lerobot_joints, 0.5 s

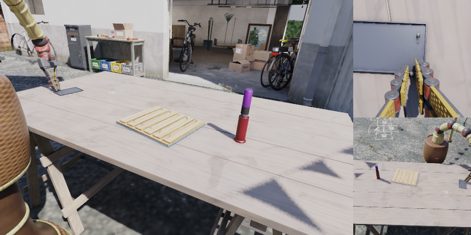R joints -36 52 27 56 -15 56 -37, 612 348 33, -3 -28 -96, -99 13 0, 12. Torso joints 265. Base. Camera -214 -897 437, 82 40 -41, 45 -89 4
{"j1.pos": -35.7, "j2.pos": 52.2, "j3.pos": 27.5, "j4.pos": 56.2, "j5.pos": -14.6, "j6.pos": 55.9, "j7.pos": -37.5, "grip.pos": 9, "t1.pos": 264.9, "forward.pos": 0.0, "left.pos": 0.0, "turn_left.pos": 0.0}

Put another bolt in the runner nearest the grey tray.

{"j1.pos": -27.9, "j2.pos": 39.6, "j3.pos": 36.2, "j4.pos": 68.1, "j5.pos": 11.0, "j6.pos": 31.8, "j7.pos": -61.7, "grip.pos": 9, "t1.pos": 264.8, "forward.pos": -0.1, "left.pos": 0.3, "turn_left.pos": 0.0}
